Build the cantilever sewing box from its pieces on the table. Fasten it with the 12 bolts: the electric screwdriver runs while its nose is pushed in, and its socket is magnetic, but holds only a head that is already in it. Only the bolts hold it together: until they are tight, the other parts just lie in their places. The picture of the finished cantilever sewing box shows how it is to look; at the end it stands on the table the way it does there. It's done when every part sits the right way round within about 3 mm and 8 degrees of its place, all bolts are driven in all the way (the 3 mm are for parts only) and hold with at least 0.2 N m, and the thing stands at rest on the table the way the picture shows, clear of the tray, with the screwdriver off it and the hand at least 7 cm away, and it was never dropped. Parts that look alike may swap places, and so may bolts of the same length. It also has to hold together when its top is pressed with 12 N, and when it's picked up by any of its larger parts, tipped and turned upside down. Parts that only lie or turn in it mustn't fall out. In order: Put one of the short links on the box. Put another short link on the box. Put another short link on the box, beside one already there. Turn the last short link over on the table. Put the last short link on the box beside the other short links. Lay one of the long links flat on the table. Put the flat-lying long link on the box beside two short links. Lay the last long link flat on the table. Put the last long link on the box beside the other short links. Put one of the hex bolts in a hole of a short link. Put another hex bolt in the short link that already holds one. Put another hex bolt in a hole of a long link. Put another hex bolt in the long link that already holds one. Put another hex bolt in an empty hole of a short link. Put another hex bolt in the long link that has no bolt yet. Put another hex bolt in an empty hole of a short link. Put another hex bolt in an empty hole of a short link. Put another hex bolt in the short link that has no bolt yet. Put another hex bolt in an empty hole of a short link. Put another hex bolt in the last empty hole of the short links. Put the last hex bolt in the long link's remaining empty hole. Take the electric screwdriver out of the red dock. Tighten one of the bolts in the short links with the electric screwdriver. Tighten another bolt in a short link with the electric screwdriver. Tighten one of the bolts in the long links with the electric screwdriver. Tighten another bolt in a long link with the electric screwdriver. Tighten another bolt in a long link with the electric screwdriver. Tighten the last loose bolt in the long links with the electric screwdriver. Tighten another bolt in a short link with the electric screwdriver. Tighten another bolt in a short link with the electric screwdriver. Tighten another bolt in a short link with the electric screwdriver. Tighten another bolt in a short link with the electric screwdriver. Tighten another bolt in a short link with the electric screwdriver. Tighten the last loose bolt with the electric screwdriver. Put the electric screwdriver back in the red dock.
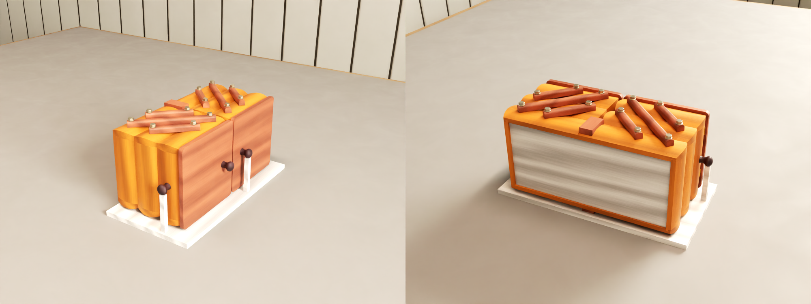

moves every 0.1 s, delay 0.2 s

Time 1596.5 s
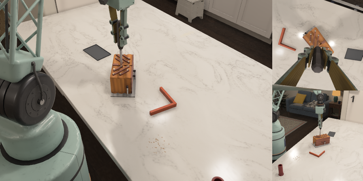C540 R481641505503600506431497573028e451461438

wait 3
R499500500500500499500
hold
R499499500
R500500500501500499500
hold
R500501500
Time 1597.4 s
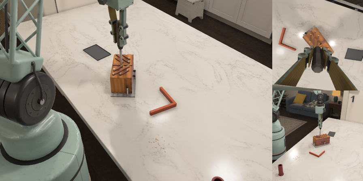C540 R481641505504600506431498573028e450461438

hold
hold
hold
hold
